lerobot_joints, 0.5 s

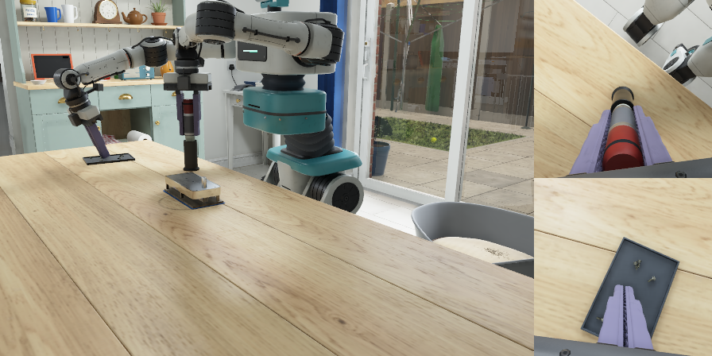R joints 87 19 -112 39 -73 96 1, 541 -282 780, -35 -10 -93, -30 96 1, 2. L joints 99 9 -95 109 -83 84 -27, 332 -27 876, 0 0 -100, -82 57 0, 32. Torso joints 294. Base. Camera 763 1348 1112, -43 -87 -26, -90 44 0
{"right_j1.pos": 87.4, "right_j2.pos": 19.0, "right_j3.pos": -111.9, "right_j4.pos": 38.6, "right_j5.pos": -73.2, "right_j6.pos": 95.6, "right_j7.pos": 0.6, "right_grip.pos": 1, "left_j1.pos": 99.2, "left_j2.pos": 9.1, "left_j3.pos": -95.4, "left_j4.pos": 108.5, "left_j5.pos": -82.7, "left_j6.pos": 83.6, "left_j7.pos": -26.5, "left_grip.pos": 25, "t1.pos": 293.9, "forward.pos": 0.0, "left.pos": 0.0, "turn_left.pos": 0.0}

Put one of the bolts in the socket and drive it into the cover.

{"right_j1.pos": 95.2, "right_j2.pos": 32.1, "right_j3.pos": -106.5, "right_j4.pos": 66.2, "right_j5.pos": -72.5, "right_j6.pos": 88.3, "right_j7.pos": 2.4, "right_grip.pos": 0, "left_j1.pos": 104.5, "left_j2.pos": 9.5, "left_j3.pos": -89.1, "left_j4.pos": 106.7, "left_j5.pos": -75.5, "left_j6.pos": 89.2, "left_j7.pos": -27.9, "left_grip.pos": 0, "t1.pos": 294.1, "forward.pos": 0.0, "left.pos": 0.0, "turn_left.pos": 0.0}
